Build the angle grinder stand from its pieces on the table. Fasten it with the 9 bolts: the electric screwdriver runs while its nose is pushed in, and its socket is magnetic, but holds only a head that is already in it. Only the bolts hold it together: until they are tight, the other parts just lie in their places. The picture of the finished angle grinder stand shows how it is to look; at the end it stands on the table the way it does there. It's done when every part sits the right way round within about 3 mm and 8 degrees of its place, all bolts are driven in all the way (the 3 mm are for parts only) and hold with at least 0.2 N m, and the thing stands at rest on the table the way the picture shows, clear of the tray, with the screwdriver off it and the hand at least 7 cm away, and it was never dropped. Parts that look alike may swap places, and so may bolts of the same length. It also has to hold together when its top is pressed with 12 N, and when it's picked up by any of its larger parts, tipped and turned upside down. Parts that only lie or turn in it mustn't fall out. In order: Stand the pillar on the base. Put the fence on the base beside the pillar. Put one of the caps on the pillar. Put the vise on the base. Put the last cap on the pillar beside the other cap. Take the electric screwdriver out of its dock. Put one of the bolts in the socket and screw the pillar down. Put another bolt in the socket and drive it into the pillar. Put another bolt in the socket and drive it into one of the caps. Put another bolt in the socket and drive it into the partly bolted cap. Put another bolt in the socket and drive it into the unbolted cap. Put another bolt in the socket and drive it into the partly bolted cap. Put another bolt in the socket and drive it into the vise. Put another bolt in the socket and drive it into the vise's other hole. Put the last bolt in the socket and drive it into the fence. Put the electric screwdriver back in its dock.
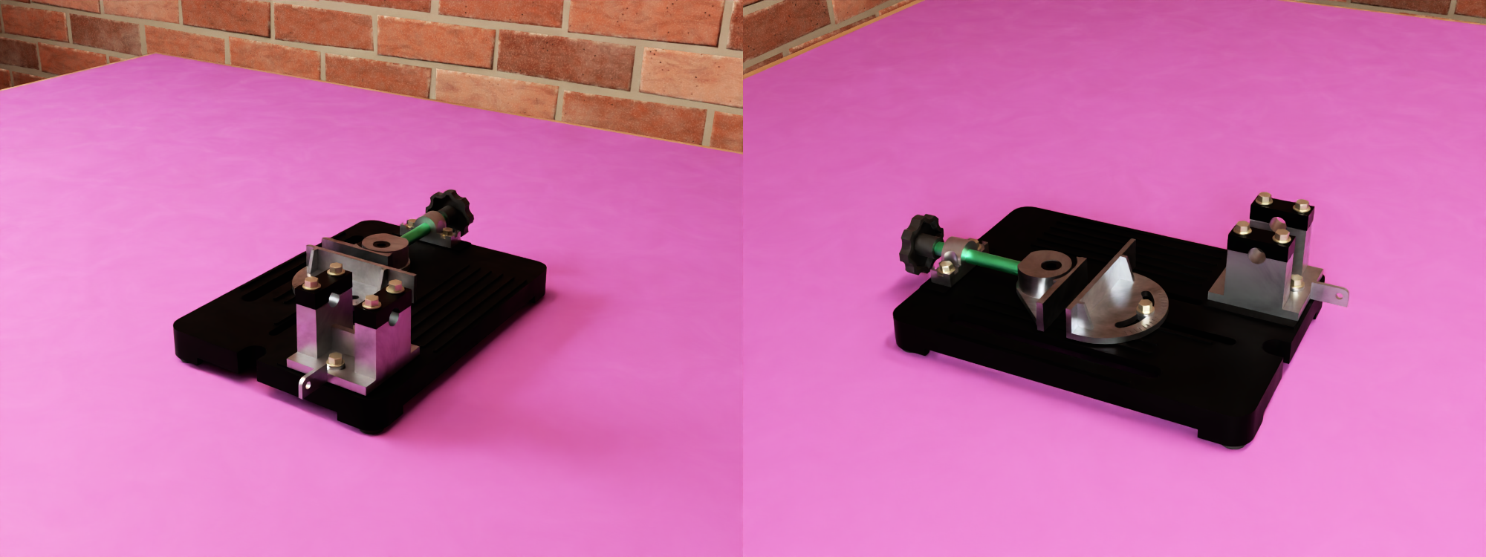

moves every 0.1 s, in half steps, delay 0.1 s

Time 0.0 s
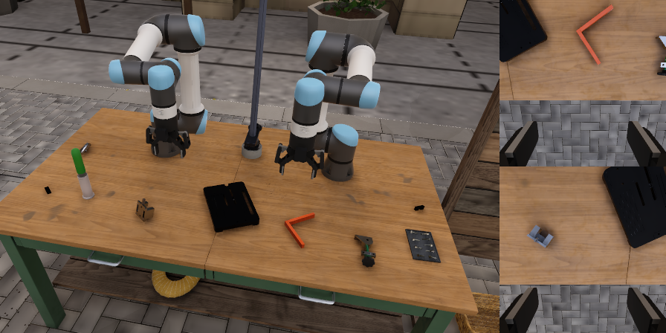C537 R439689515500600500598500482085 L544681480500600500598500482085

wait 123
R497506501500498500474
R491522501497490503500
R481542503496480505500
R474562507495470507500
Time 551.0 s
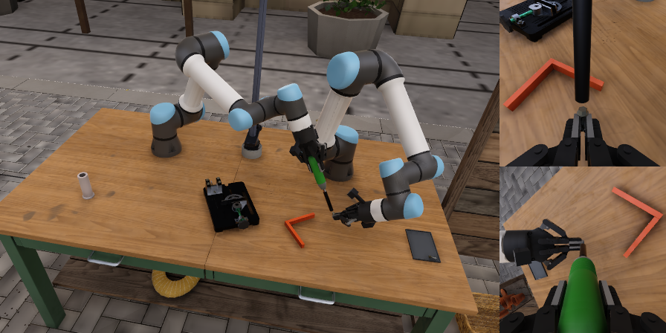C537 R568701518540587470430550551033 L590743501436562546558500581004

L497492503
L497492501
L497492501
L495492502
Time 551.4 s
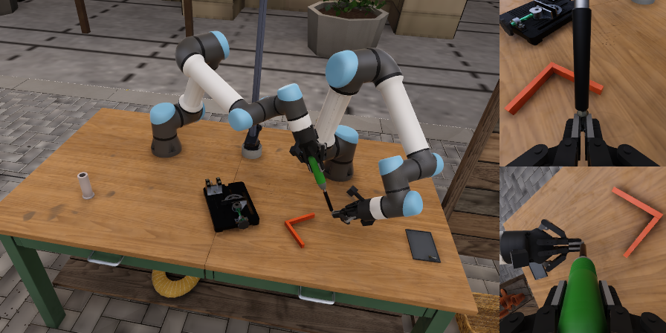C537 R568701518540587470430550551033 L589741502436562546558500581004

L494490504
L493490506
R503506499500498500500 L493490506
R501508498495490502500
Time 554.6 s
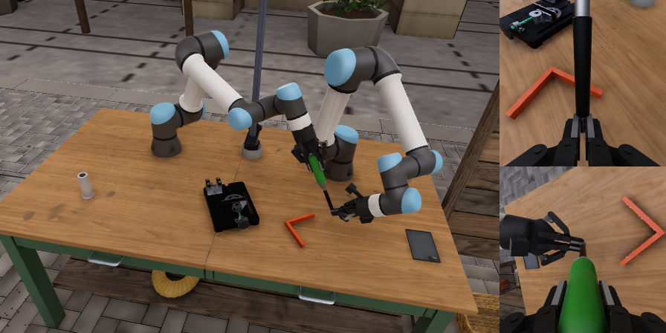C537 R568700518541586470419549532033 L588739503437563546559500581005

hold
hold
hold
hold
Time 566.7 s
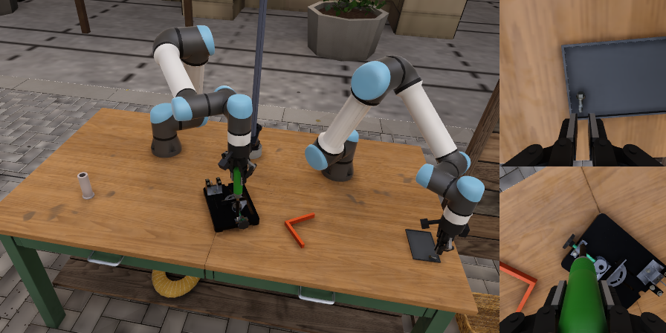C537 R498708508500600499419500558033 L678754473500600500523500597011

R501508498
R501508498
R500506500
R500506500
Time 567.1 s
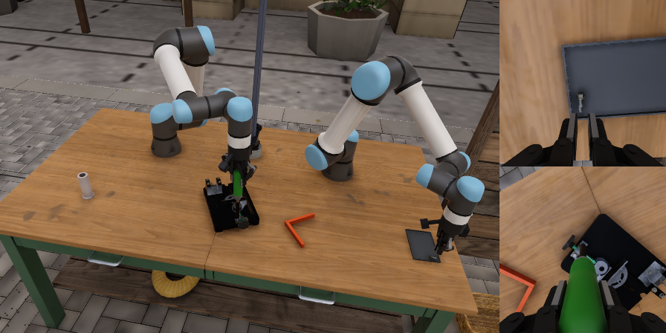C537 R498710508500600500419500558033 L678754473500600500523500597011

R500506500
R500504500
R500504500
R500504500
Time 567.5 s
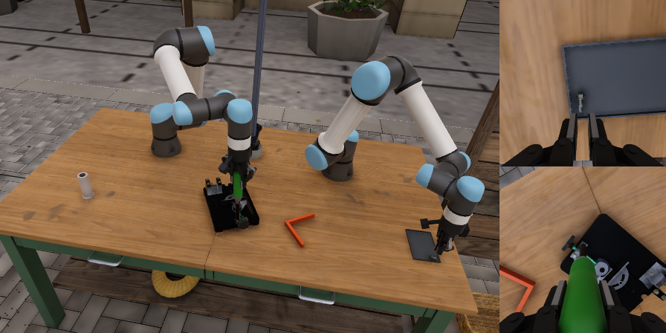C537 R498711508500600500419500558033 L678754473500600500523500597011

R500498500
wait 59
R500502500
R500508500
R500512500
hold
hold
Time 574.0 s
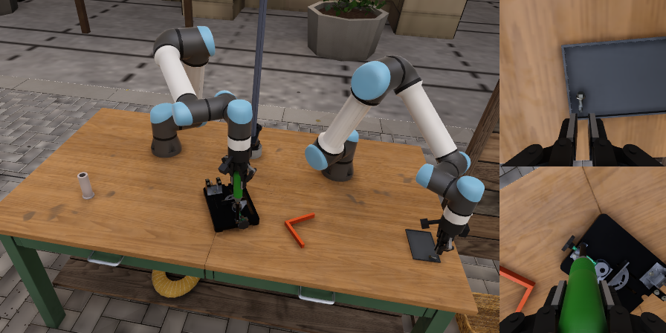C537 R498712508500600500419500558033 L678754473500600500523500597011

R500506500500500500500
hold
hold
hold
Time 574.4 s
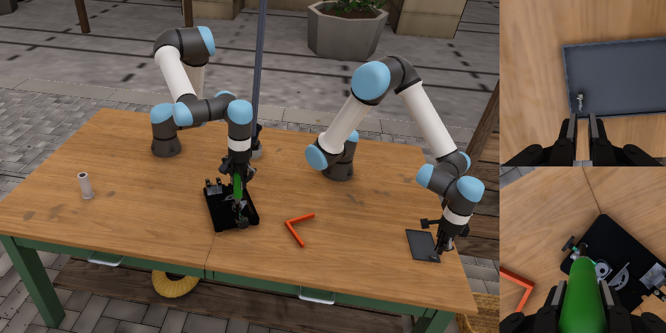C537 R498712508500600500419500558033 L678754473500600500523500597011

R499508502
R499510502 L500502500
L501508498
R500508500 L501518498
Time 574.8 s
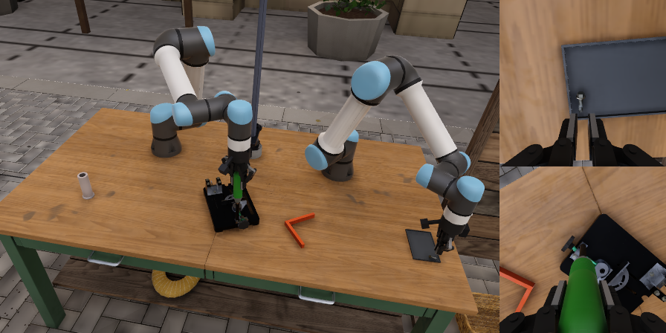C537 R498712508500600499419500558033 L678755473500600500523500597011

L501526498500502500500
R500510500 L501526498
L502520501
L502512501
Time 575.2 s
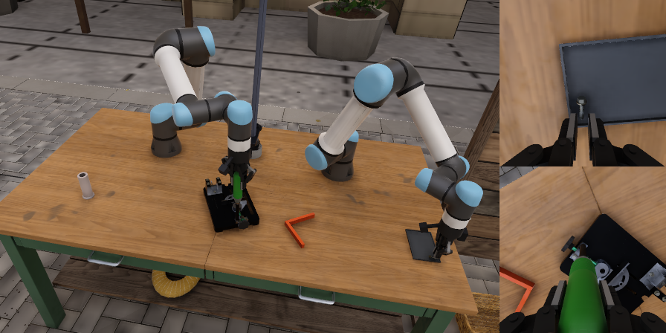C537 R498713508500600500419500558033 L678760473500600501523499597011

R499508502 L502508501
R499510502 L499506502
L499502504
L498500506
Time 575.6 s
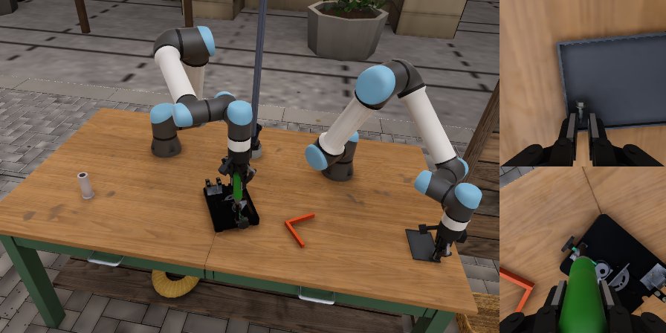C537 R498713508500600499419500558033 L678761473500600500523500597011

R500510500 L500500506
L500502506
L499502504
L497500503
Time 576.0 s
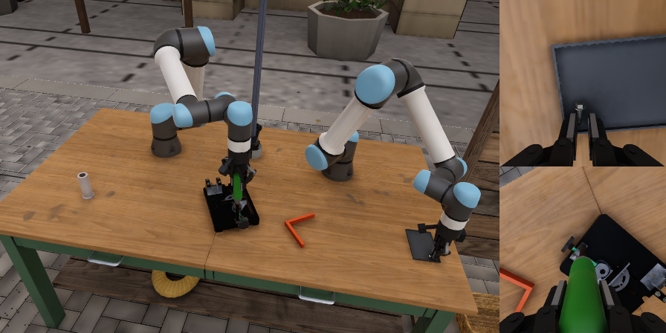C537 R498713508500600500419500558033 L678761474500600500523500597011

R499510502 L499500504
L499500504
hold
hold
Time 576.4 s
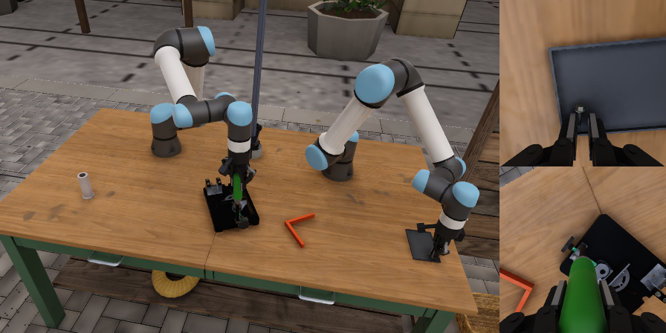C537 R498713508500600500419500558033 L677761475500600500523500597011

R500510500 L500504500
L500506500
L500506500
hold
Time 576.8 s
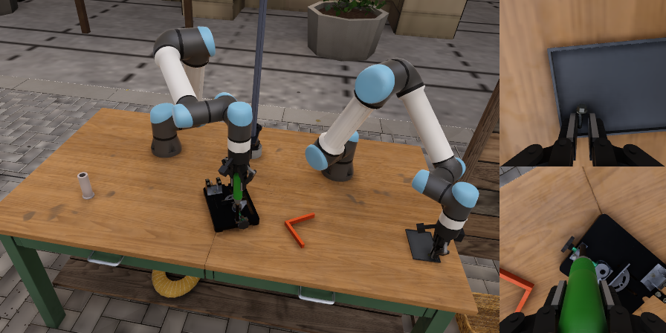C537 R498714508500600500419500558033 L677762475500600500523500597011

R499510502
L500500500500500500489
hold
hold
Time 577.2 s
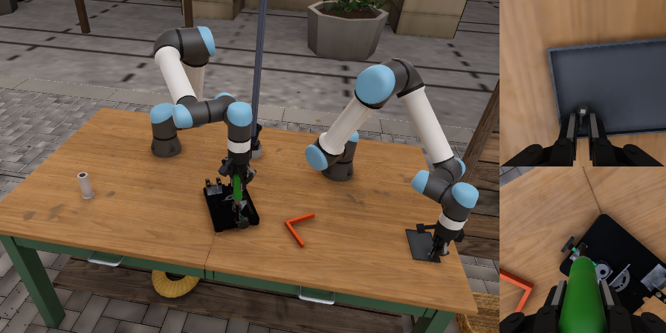C537 R498714508500600500419500558033 L678762475500600500523500597004

hold
R500510500
hold
hold
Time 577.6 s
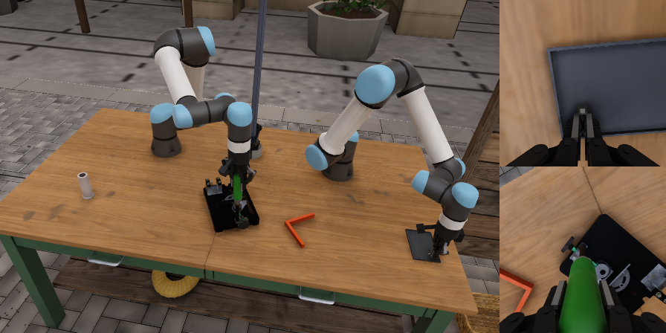C537 R498714507500600500418500558033 L678762475500600500523500597004

R499510502
hold
hold
hold
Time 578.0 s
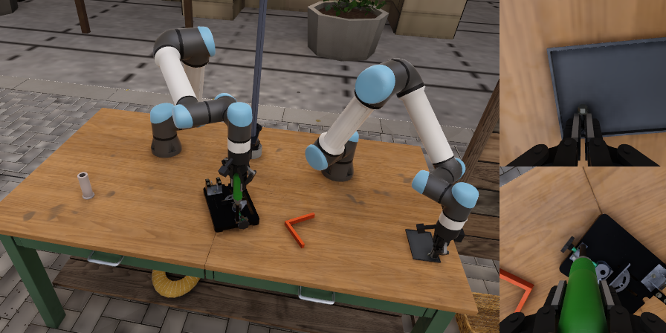C537 R498714508500600500419500558033 L678762475500600500523500597004

L500494500
L498484499
L498474499
L500468500
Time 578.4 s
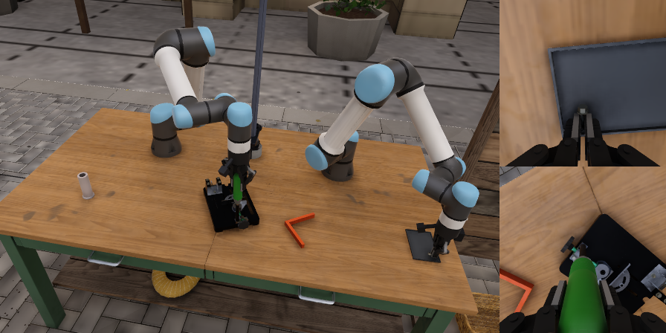C537 R498714508500600500419500558033 L677760475500600500523500597004

L502468501
L502476501
L500486500
L500494500
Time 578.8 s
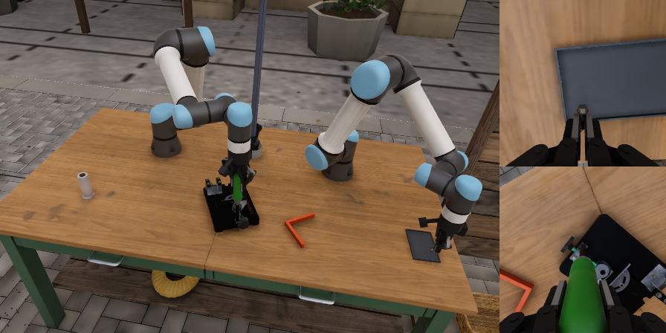C537 R498714508500600500419500558033 L677754475500600500523500597004

hold
hold
hold
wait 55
R500506500 L490500503501502503500
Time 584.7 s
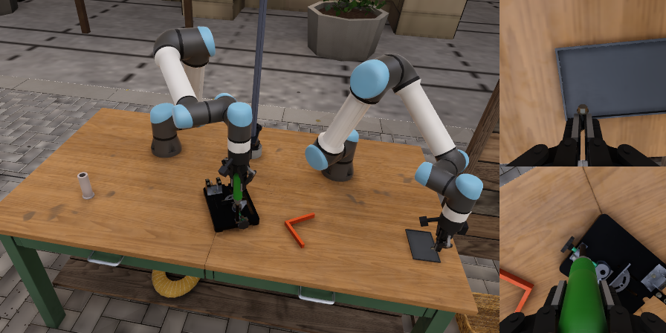C537 R498714508500600500419500558033 L677754475500600500523500597004

R499500502 L475498507504504506500
R499486502 L455496514507506509500
R501472503 L435492521509508514500
R514456503497500497500 L420490526511510520500
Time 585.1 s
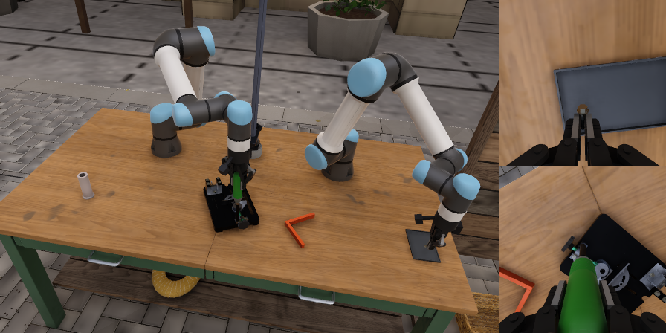C537 R498711508500600500419500558033 L668753478493600505528497596004

R535444505493500491500 L411488529514512523500
R559448509490500487500 L405490528517512526500
R580458515489500485500 L398490528517512528500
R593468520490500483500 L398490528516512530500
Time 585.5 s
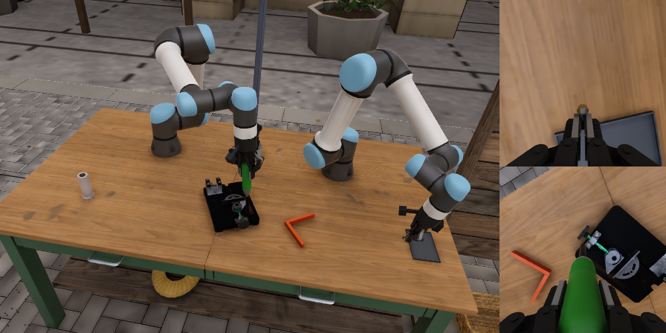C537 R510701510508599493419511558033 L648751485477596517537492593004

R598474520488500482500 L398490528516512530500
R600478519488500482500 L398490528515510532500
R599480521489500480500 L400488529513510531500
R599486522489500480500 L401486527513510531500
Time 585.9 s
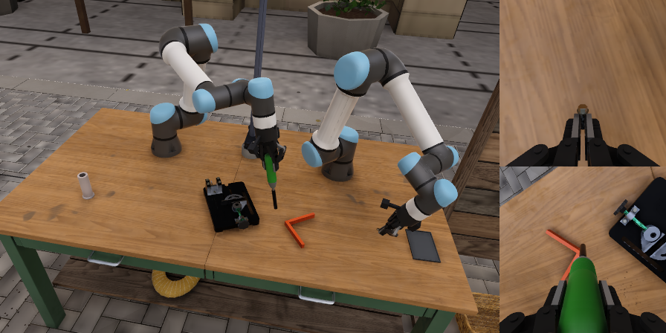C537 R529696513519597486421524557033 L629749490462588528545491589004

R597488522486500481500 L400484524513512531500
R598492518486500481500 L402484523513510531500
R595498515488498482500 L409488522510508530500
R592506511490498483500 L418490523508506527500
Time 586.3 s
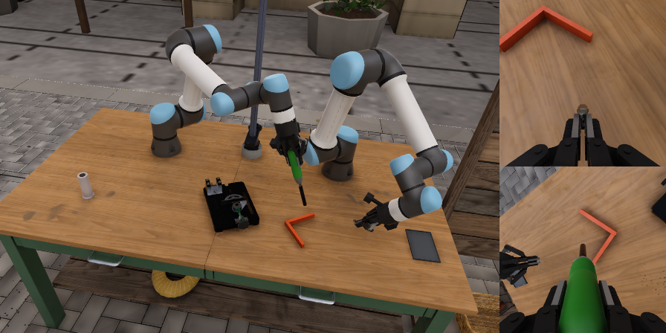C537 R553695518532592476425540553033 L605746497445573540555495584004

R579512506491500486500 L432492520506506522500
R558518500492500488500 L448494516504504517500
R536522495495500491500 L463494511504502512500
R520522493496500494500 L477496508503502508500
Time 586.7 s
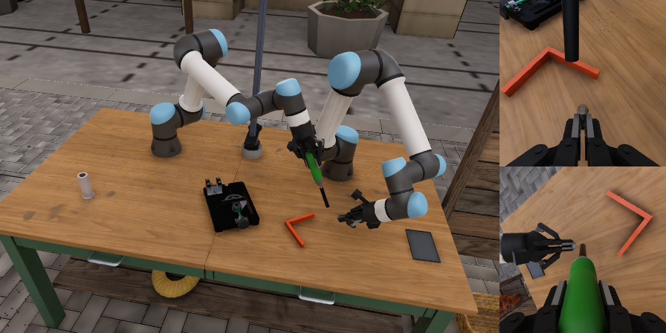C537 R566698518539587471429549551033 L593744501438565545558499581004

R509518493 L485498505502502505500
R504510495 L490500503500500504500
L496500500
L500498500
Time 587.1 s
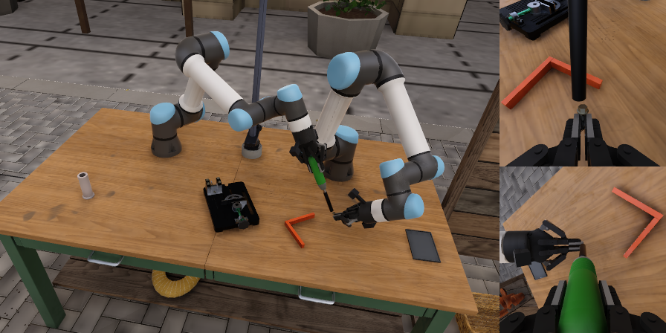C537 R568701517540587471430550550033 L591744501437562546558500581004

L500498500
hold
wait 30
L498498499
L496498499
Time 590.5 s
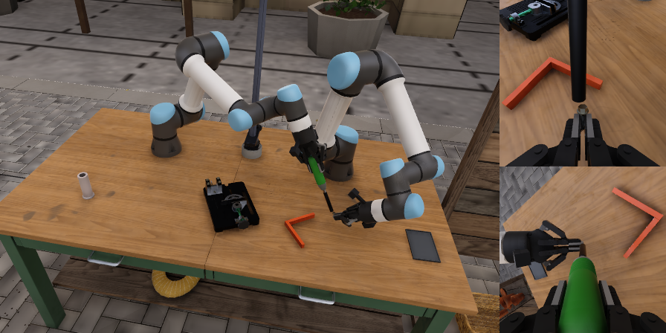C537 R568701517540587471430550550033 L591743501437562546558500581004

L496496500
L497496501
L497494503
L497494503
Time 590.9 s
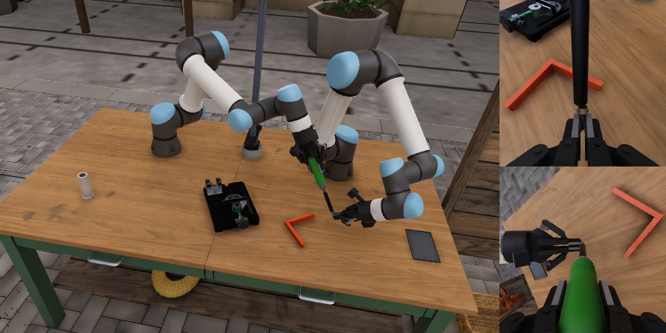C537 R568701517540587471430550550033 L590743501437562546558500581004

L497492503
L497490503
L494488504
L494490504
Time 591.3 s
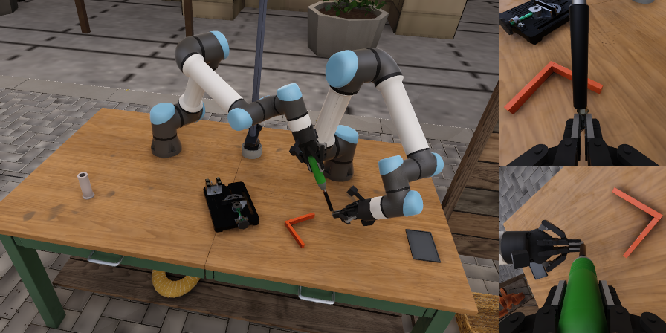C537 R567700517540587471429550550033 L589741502437563546558500581004

R503506499497496501500 L494490504
R501506498492486503500
R500506500489478506500
R500508500488476508500
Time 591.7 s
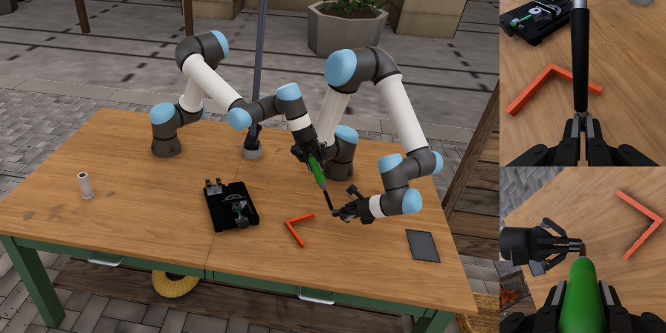C537 R567700517541586470425550543033 L589740502437563546559500581004

R502508501491482507500
hold
R503506499499498502500
hold
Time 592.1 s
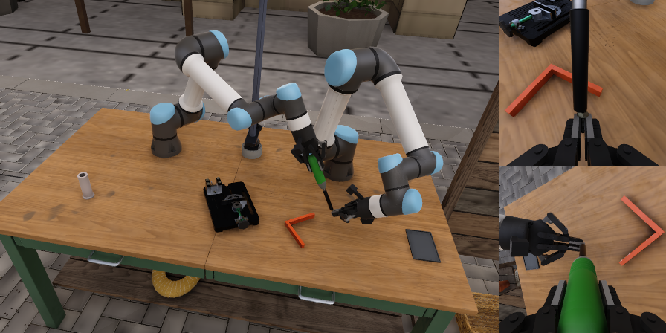C537 R567700518541586470419549533033 L589740502437563546558500581004

hold
hold
hold
R501506498500500500500
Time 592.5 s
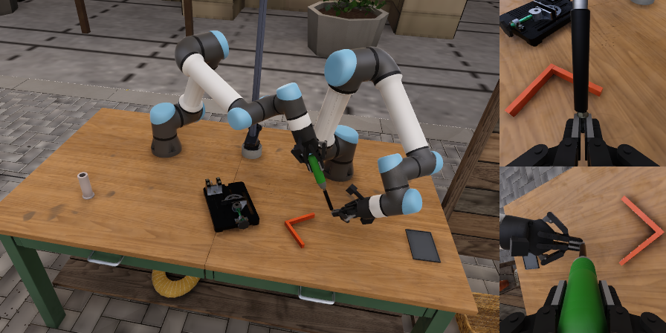C537 R567700518541586470419549532033 L589740502437563546558500581003

hold
hold
hold
hold
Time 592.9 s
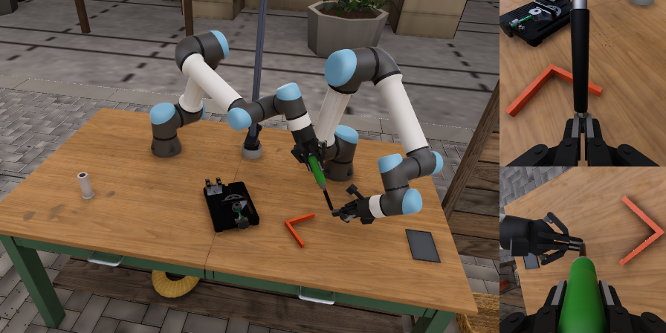C537 R567700518541586470419549532033 L589740502437563546558500581003

hold
hold
hold
hold
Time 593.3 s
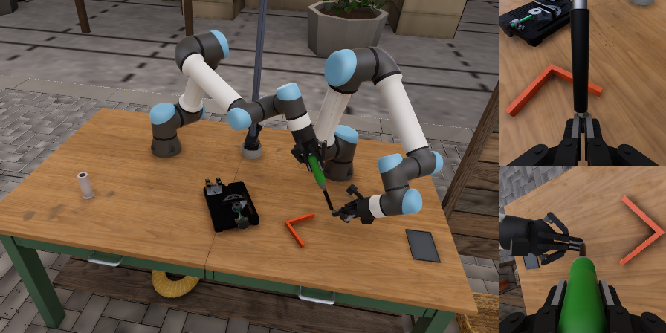C537 R567700518541586470419549532033 L589740502437563546558500581003

hold
hold
hold
hold
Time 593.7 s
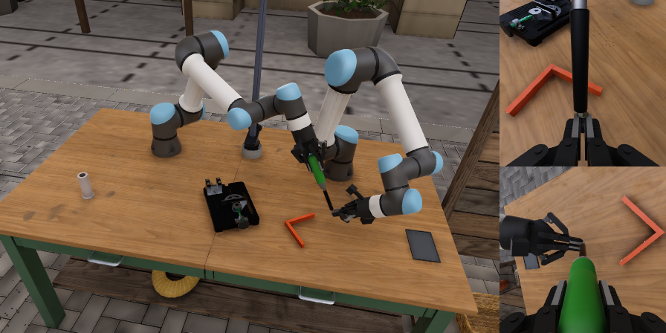C537 R567700518541586470419549532033 L589740502437563546558500581003

hold
hold
hold
hold
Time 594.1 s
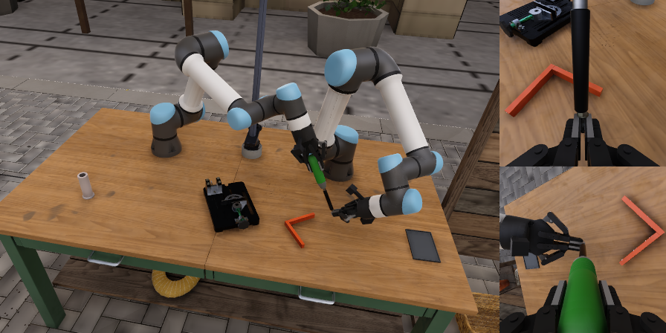C537 R567700518541586471419549532033 L589740502437563546558500581003

hold
hold
hold
hold
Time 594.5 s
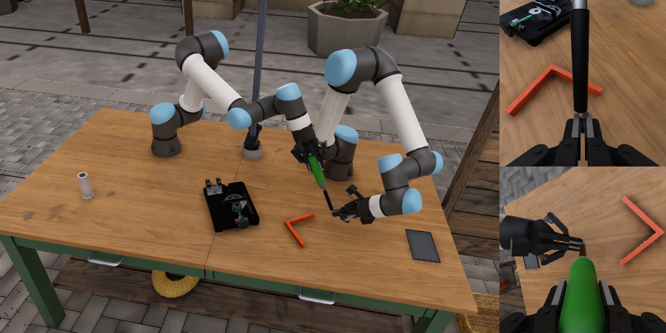C537 R567700518541586470419549532033 L589740502437563546558500581003

hold
hold
L500500500
L503504499
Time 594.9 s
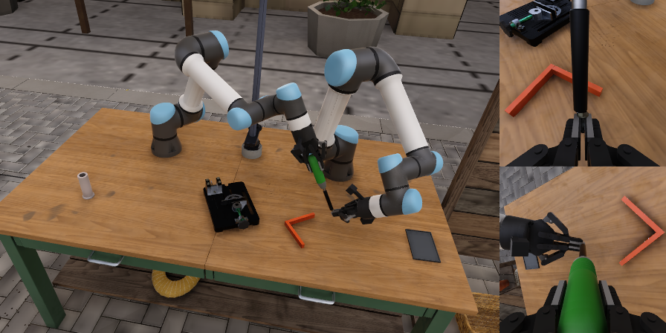C537 R567700518541586470419549532033 L589740502437563546559500581003

R503508499503504499500 L503508497
R503506499506512496500 L506510496
R502502501509520493500 L506512496
R500496500512524492500 L506512496
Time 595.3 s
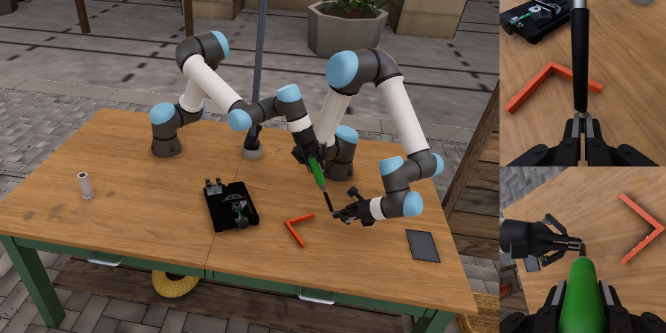C537 R568701517541586470424550541033 L590742502437562546558500581003

R500496500509520493500 L506510496
L505506498
hold
R500498500500502500500 L499502502
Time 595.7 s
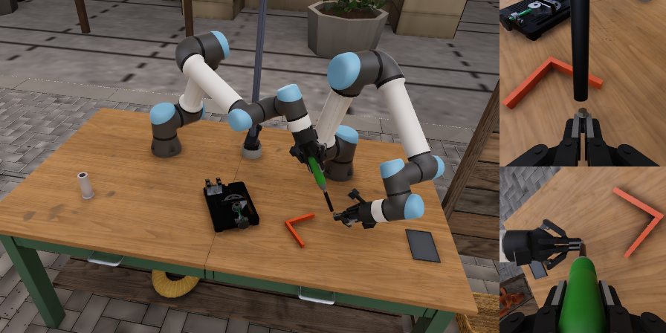C537 R568701517541586471429550550033 L591744501437562546558500581003

hold
R500498500500500500500 L500500500
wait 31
L496494500
L490488503
